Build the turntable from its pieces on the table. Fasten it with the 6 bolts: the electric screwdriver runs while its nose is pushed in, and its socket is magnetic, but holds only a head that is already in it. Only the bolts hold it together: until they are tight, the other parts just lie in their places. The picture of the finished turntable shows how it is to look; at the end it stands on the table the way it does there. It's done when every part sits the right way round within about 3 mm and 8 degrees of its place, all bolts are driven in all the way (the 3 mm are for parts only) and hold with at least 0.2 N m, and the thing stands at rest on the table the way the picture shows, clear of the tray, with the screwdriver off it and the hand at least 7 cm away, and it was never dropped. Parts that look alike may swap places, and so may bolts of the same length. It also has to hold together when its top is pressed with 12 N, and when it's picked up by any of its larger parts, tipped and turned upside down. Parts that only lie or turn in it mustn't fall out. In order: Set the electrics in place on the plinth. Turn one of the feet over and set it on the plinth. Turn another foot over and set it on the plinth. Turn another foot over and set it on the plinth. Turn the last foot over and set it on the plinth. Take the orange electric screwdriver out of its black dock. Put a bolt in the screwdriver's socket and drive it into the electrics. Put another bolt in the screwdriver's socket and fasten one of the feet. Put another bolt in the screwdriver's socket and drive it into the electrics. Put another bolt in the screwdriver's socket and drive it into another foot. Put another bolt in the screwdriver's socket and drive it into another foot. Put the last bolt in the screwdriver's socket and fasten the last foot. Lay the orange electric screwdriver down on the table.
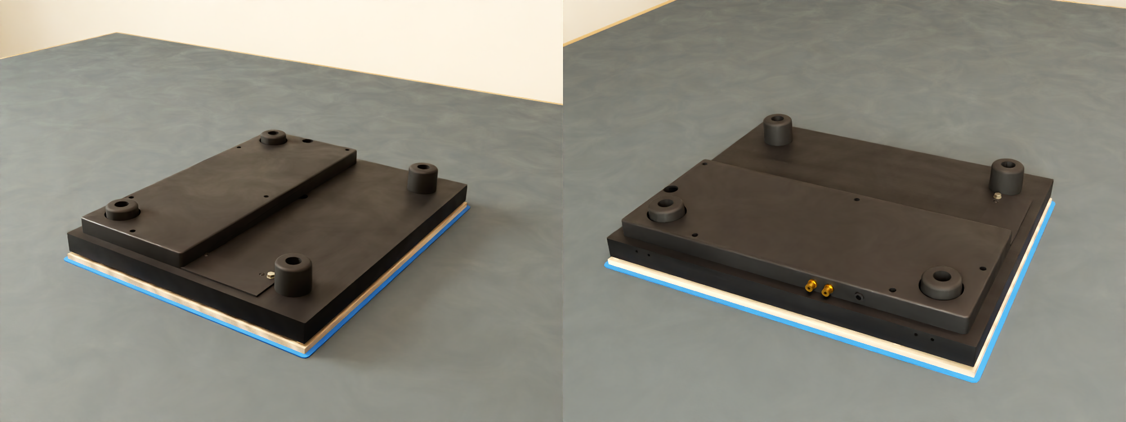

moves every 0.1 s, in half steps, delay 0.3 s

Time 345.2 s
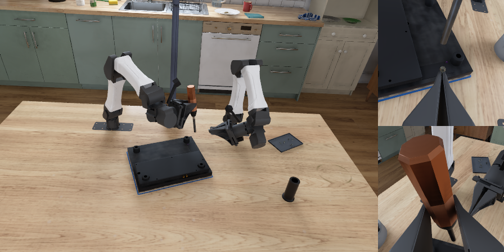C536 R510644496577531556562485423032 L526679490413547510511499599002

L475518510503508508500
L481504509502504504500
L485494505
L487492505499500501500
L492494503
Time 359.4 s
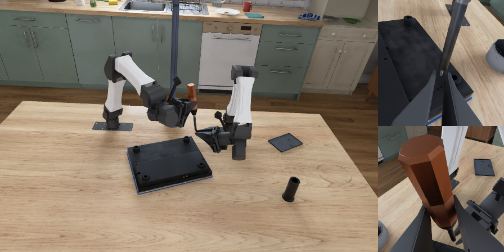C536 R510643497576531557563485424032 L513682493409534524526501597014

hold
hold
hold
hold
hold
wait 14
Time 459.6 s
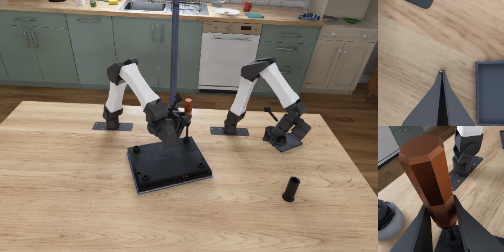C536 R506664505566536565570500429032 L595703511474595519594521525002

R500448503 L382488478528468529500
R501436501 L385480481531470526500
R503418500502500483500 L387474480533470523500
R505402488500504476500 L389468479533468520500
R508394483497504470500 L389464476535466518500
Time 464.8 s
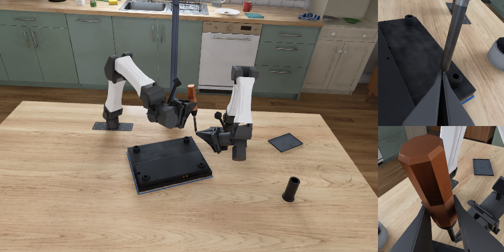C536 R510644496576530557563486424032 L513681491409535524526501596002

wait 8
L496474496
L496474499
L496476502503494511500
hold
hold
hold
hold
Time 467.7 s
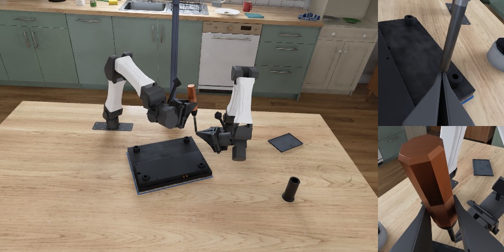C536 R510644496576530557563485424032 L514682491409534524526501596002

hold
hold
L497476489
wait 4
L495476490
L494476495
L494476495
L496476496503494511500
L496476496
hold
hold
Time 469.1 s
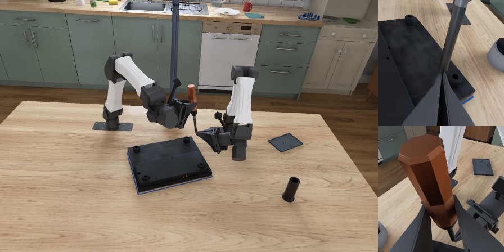C536 R510644496576530557563486424032 L513682492409534524526501597002

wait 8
R500506497499502501500 L494470495506492511500
R501524493498504509500 L493460490508490515500
R504546490495504517500 L492448488511488521500
R505566486492506523500 L491438483512484525500
R506578481493510529500 L489434482514482526500
R506578481 L491434481
R503568481494508524500 L492442482
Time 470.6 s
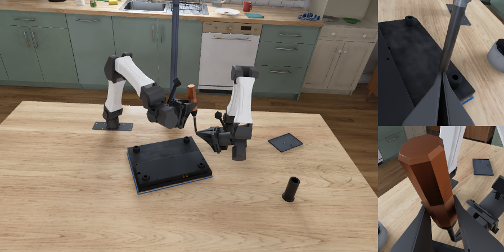C536 R510644496576531557563486424032 L513681492409533524526501597002

R504548487495506517500 L492452485506488520500
R504528490496504510500 L493462490505492515500
R503510494499502504500 L494472492503494511500
R500500497499500499500 L495478493503494508500
R501498496
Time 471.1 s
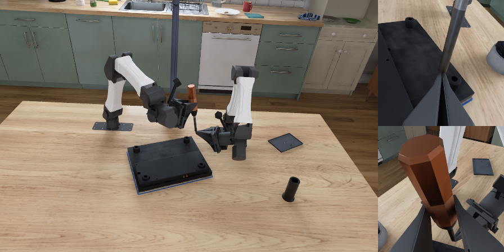C536 R510644496576531557563486424032 L513681492409533524526500597001

hold
L496478496
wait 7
R499488499501500496500 L497484497503496506500
R497470503502496489500 L500494500500500503500
R495460506502494486500 L501502501500502500514
R493458505502496486500 L499502501500502500513
hold
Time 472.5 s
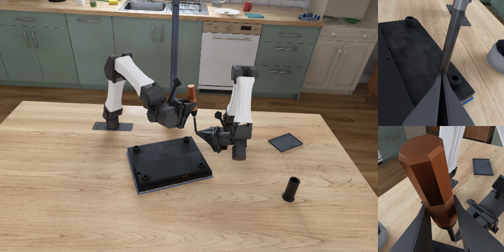C536 R510644496576530557563486423032 L513681492409534524526501597002

L500498500
hold
hold
R493460507
hold
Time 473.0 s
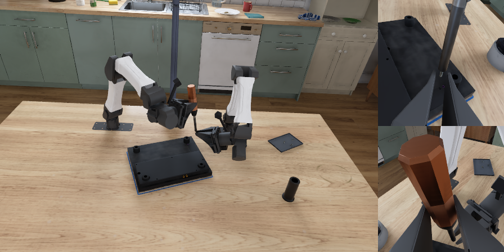C536 R510643496576530558563486424032 L513682492409535524526502596015

hold
hold
hold
hold
hold
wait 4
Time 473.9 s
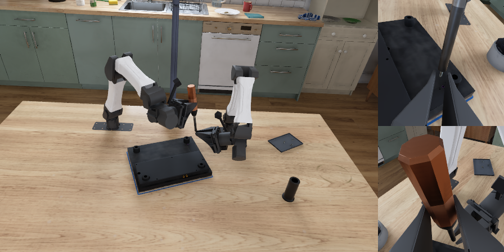C536 R510643496576530558563486424032 L513681492409535524527502596015

hold
hold
hold
hold
hold
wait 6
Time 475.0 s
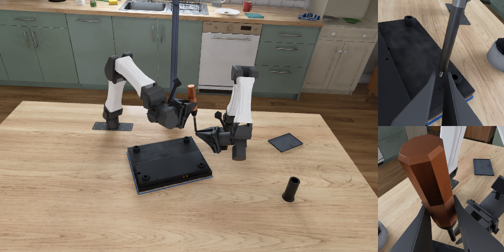C536 R510643496576530558563486424032 L513681492409535524527502596015

hold
hold
hold
hold
hold
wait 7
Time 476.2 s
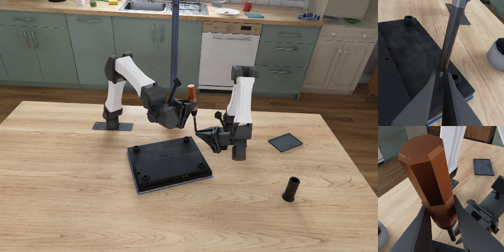C536 R510643496576530558563486424032 L513681492409535524527502596015

hold
hold
hold
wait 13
R495460509 L503498500
R493462513505494488500 L514498494
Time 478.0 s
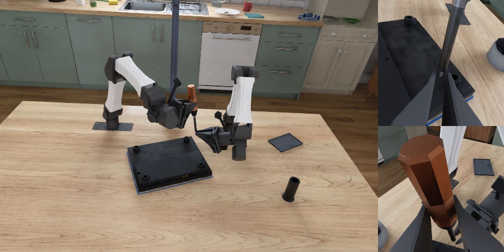C536 R510643496576530558563486424032 L513681492409535524527502596015

R492470514507494493500 L529502492499500499500
R491494522508494500500 L548508495490504493500
R491518524510496504500 L561516505480512489500
R488528525512496505500 L574526517468522484500
R488518519510496501500 L583534528461530480500
R493500513508496494500 L593538534459536476500
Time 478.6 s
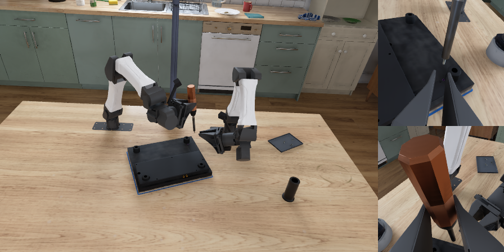C536 R510645497574532559565490425032 L519682491410537524527504596015

R498492509 L601538536458538475500
R500488506 L605536534457540476500
R502486504 L607532531458540478500
R502482504 L610530528461538478500
R502478504 L611528524462538479503
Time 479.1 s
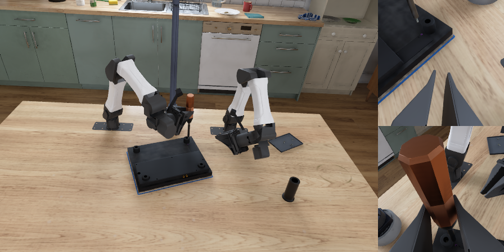C536 R508657500570537561566500425032 L540690498426560530553526581015

R500472506 L613522522464538477500
L613516522468538476496
L614512524469538474500
L613510525472538474500
L613508522474538476500
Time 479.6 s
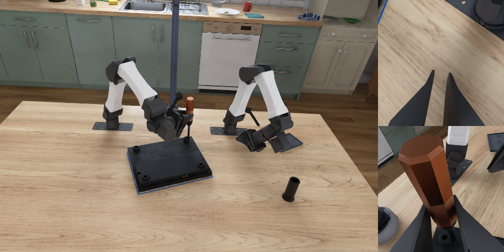C536 R508660500570537561566500425032 L567698505449581527581535547018

L615508519474538476500
L618506516472538477500
L615504514474536476500
L610500514476536475500
L597498516481532477500
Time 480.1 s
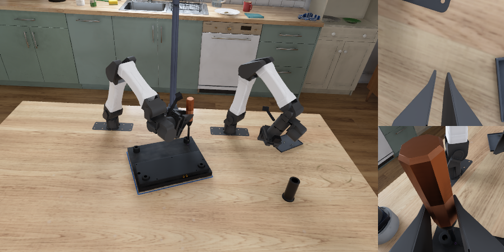C536 R508661500570537561566500425032 L595701510476595518597523510014

L581496515486526479500
L563496514491520483500
L543504512495514490500
L527510512497510494500
L513516507
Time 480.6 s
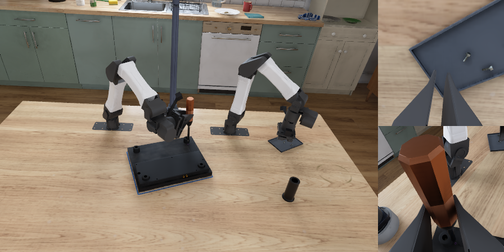C536 R508661500570537561566500425032 L620702514498600504598503479014

L504518504
L500518503
L500514503
hold
hold
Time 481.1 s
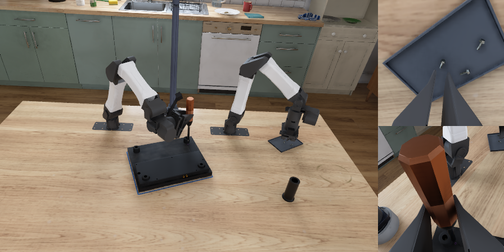C536 R508661500570537561566500425032 L627704516503600501596497471014

hold
hold
hold
hold
hold
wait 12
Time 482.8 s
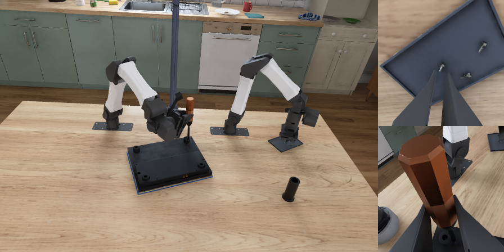C536 R508661500570537561566500425032 L627705516503600501596498471014

hold
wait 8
R502468504
R502470504
R500476506
R502482504
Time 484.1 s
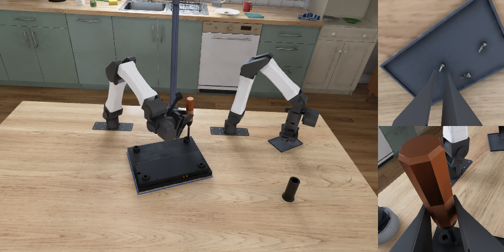C536 R508661500570537561566500425032 L627705516503600501596498471014

R503484506505496488500
R502482504
R502478504
R502476504505496486500
R502476504
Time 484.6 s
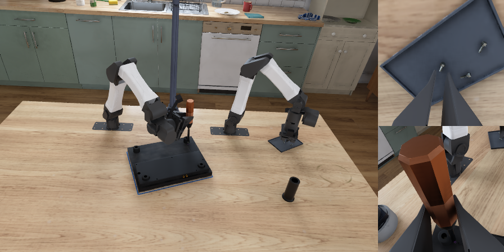C536 R508664500569537562567500425032 L627705516503600501596498471014

R503474506
R501472501
hold
R503472506
hold
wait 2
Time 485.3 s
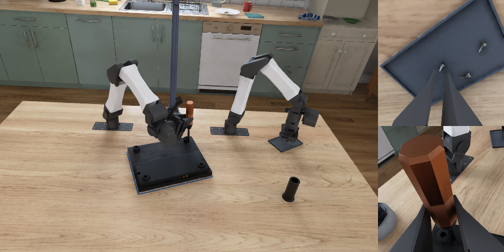C536 R508665500569537563567500426032 L627705516503600501596498471014

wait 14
R502474504
R502476504
R503478503
hold
hold
hold
hold
hold
hold
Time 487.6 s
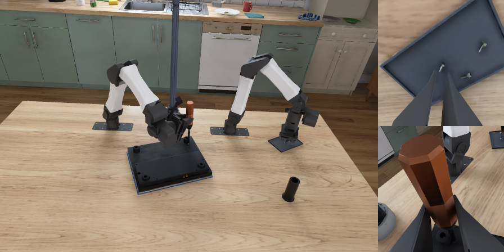C536 R508665500569536563567499426032 L627705516503600501596498471014

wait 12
R500474503
R500472503507500490500
R502474504
R502478504504498490500
R503480506
R501482501
hold
hold
hold
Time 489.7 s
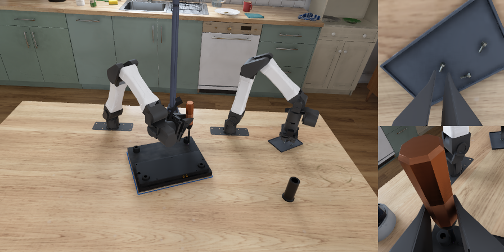C536 R508665501569536563567499426032 L627705516503600501596498471014

hold
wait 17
R501480501
R503466506504498490500
R505454510
R503452506502500489500
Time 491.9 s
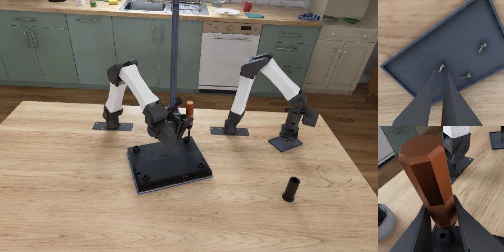C536 R508665500569535563567499426032 L627705516503600501596498471014

R501456501
R497460500
R494462500
R496462502501500487500
hold
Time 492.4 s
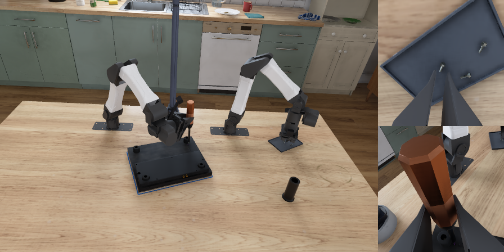C536 R508664500570536562567500425032 L627705516503600501596498471014

hold
hold
hold
R499464501
hold
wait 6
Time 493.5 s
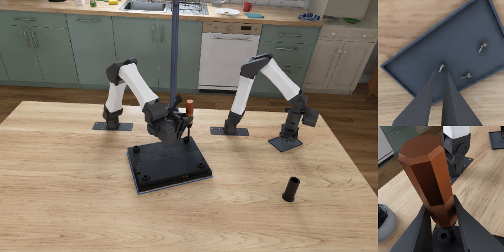C536 R508664500570536562567499425032 L627705516503600501596498471014

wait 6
R500466500
R501468499505500488500
R501470499507500490500
R500474500
R500476500
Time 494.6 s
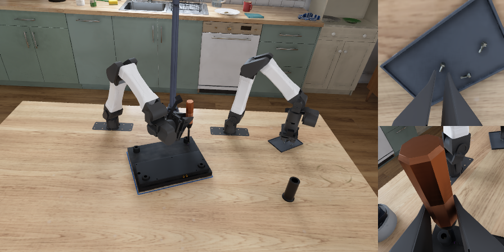C536 R508664500570536562566499425032 L627705516503600501596498471014

R500476500504498487500
R500476500
hold
hold
hold
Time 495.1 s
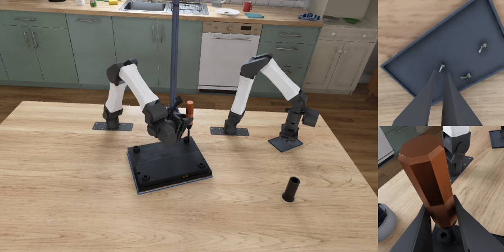C536 R508665500570536562567499425032 L627705516503600501596498471014

hold
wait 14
R501470499
R500468497507500490500
R500470497
R501474499
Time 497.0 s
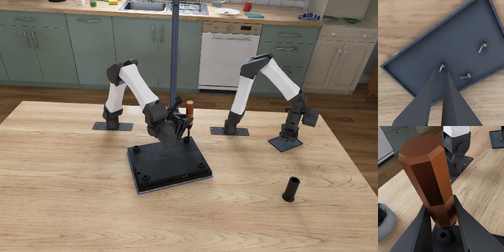C536 R508665500570536562567499426032 L627705516503600501596498471014

R503474500504498487500
R503476500
hold
hold
hold
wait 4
